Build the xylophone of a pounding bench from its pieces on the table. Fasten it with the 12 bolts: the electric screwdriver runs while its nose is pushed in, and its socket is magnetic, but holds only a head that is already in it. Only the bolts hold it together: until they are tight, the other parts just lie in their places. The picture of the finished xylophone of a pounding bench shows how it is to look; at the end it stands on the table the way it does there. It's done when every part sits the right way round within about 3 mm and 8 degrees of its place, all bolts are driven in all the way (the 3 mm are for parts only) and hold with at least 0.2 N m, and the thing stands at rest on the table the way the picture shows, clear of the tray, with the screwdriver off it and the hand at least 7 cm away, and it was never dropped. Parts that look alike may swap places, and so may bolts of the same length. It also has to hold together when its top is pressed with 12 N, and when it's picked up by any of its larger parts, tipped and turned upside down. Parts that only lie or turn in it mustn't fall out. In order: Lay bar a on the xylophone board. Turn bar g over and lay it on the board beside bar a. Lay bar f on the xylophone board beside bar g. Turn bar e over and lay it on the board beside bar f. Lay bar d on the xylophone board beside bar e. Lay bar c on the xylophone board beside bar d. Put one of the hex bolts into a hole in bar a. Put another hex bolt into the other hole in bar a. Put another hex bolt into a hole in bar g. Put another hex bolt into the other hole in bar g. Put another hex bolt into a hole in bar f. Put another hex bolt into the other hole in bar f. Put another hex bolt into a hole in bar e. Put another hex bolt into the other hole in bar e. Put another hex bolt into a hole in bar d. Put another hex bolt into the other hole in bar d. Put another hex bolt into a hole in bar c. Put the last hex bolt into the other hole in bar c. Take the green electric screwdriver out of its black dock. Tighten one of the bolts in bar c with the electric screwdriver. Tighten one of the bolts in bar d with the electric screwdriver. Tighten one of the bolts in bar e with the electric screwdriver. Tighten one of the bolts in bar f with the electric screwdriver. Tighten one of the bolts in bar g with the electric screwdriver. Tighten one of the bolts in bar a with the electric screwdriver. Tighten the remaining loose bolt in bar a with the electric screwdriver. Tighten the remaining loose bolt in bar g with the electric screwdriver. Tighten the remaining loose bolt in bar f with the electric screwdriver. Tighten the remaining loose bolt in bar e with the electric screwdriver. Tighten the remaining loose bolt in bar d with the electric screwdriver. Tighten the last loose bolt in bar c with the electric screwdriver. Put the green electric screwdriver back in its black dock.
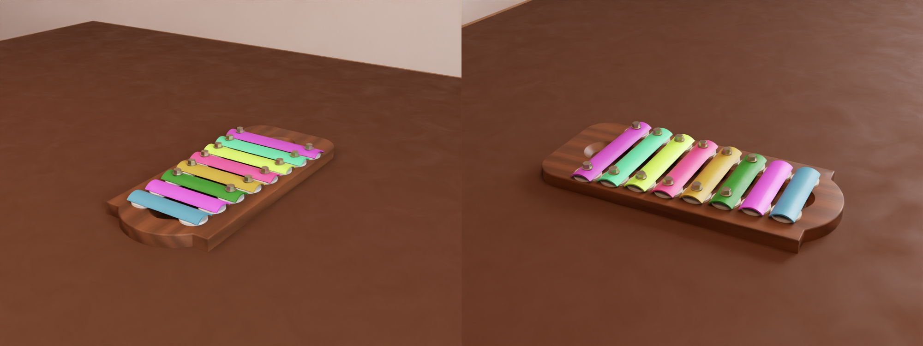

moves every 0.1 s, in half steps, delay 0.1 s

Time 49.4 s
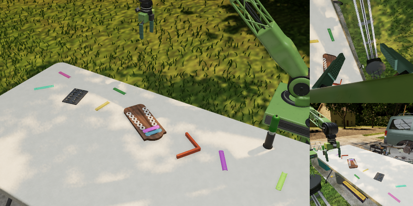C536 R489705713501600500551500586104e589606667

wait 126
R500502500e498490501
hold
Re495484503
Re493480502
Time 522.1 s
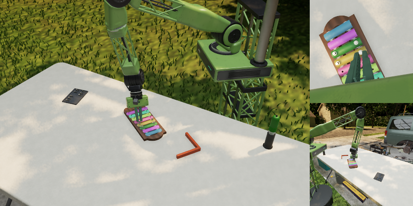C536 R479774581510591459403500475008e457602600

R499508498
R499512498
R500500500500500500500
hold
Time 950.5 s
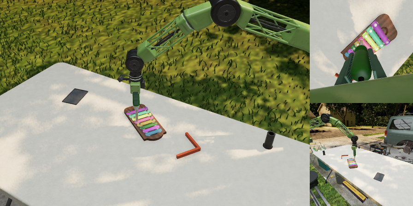C536 R477744589501600500501500600036e573617589

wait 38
R497494503
R492488512
R488486522
R486490527
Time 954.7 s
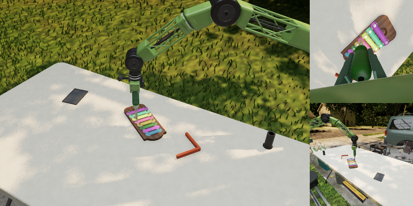C536 R476743591501600500501500600036e573617590

R487498523
R491504516
R496508507
R499508504
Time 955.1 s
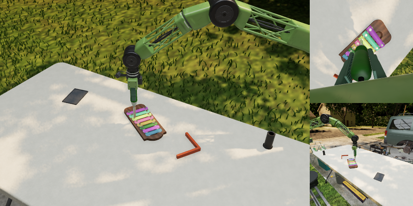C536 R473743595502600500501500600036e572620593

R500504500500494500500
R501502498500480500500
R502502499500468500500
R502500501500466500500
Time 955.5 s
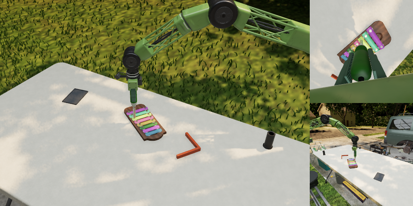C536 R473745595501600500491500600036e572621593

R502500501500464500500
R500500500500464500500
R498500499500464500500
R498500499500464500500
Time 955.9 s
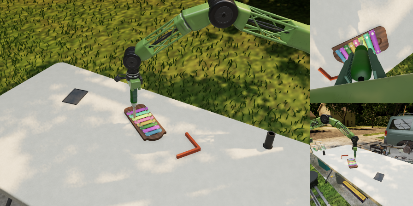C536 R473745596501600500464500593036e572621593

R499500498500464500500
R501500498500466500500
R502498499500466500500
R502496501500464500500
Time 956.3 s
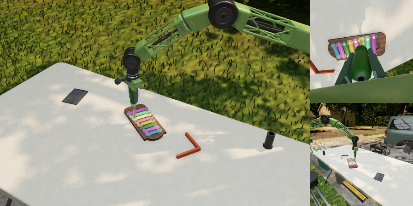C536 R472745595501600501440500580036e572621592

R501498502500464500500
R501500502501464498500
R499500502501470498500
hold
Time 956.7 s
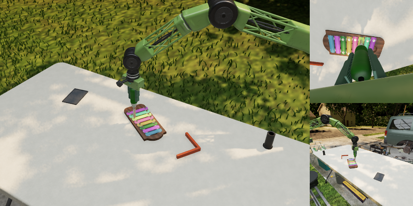C536 R472745595500600501420500560036e572621593

R500500500500496500500
R500500500
R500500500
R500500500
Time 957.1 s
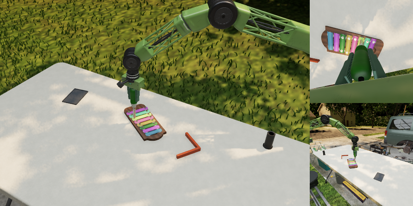C536 R472746595500600501418500557036e572622593

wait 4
R500504500
R500506500
R501508498
R501508498
R502508499
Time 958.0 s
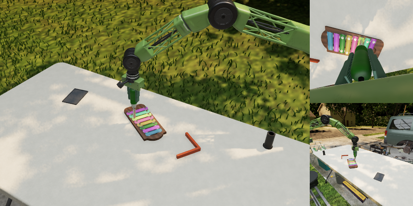C536 R472746595500600501418499557036e571622592

R502508501
R502508501
R502510501
R502510501
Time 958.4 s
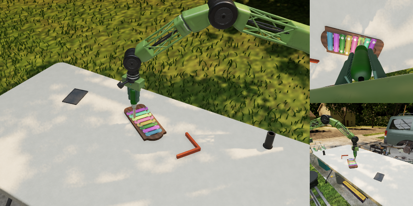C536 R472747595500600501418499557036e571622592

R500510500
hold
hold
R502508501
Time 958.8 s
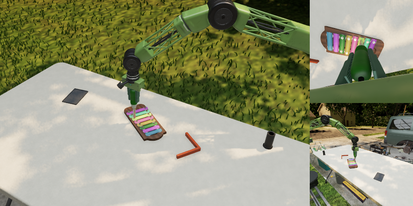C536 R472747595500600501418499557036e571622592

R500510500
hold
hold
R502508499
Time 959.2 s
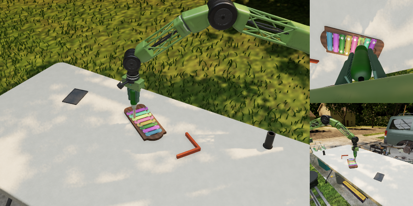C536 R472747595500600501418500557036e571623592

R502510501
hold
R500508500
hold
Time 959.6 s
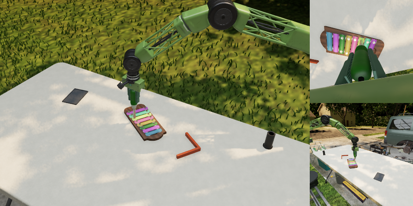C536 R472748595500600501418499557036e571623593

R500510500
hold
R500508500
R501508498
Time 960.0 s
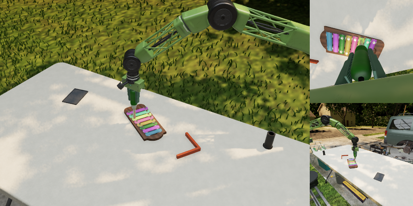C536 R472748595500600501418500557036e571623593

hold
hold
hold
hold
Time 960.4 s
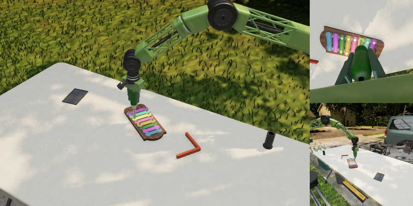C536 R472748595500600501417499556036e571623592

hold
hold
R500504500
R498496499
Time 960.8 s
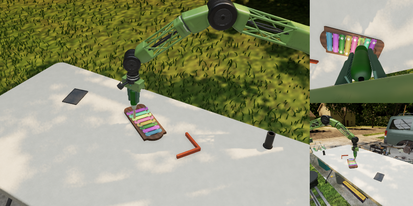C536 R472748595500600501418499557036e571623592

R498492499
R499494498
R501494498
R501492498
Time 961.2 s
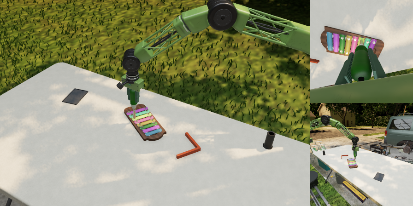C536 R472747595501600502418499557036e571623592

R502492501
R501492502
R499492502
R499492502
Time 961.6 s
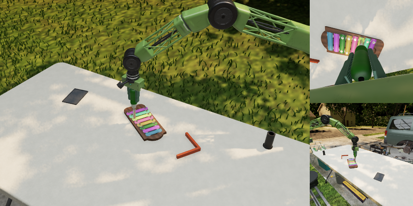C536 R472746595500600501418500557036e572622592

R502494501
R502492499
R501492498
hold
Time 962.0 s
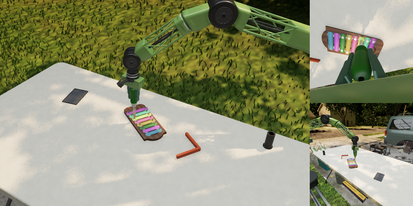C536 R472745595500600501418500557036e572621592

R500498500
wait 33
R499496502
R495488511
R490480520
R485486523
